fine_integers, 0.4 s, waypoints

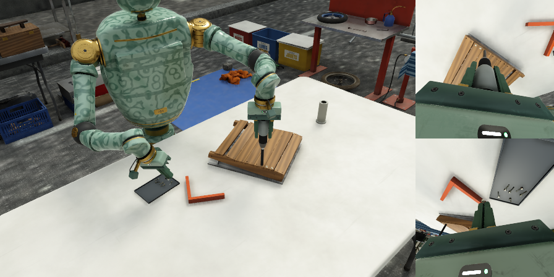R 510 -87 77, -1 47 -88, -74 -60 -31, 2. L 600 253 200, 0 0 -100, -50 -87 0, 36. Base. Camera 1468 -292 893, -77 30 -57, 40 92 -6
50996,-8727,7674,-24564,10768,2799,188,59999,25306,19964,30328,-8116,2,3617,0,0,0

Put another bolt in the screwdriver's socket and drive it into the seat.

51248,-5748,9129,-18088,18463,6631,0,60024,25313,19443,30329,-8123,-26,2632,0,0,0
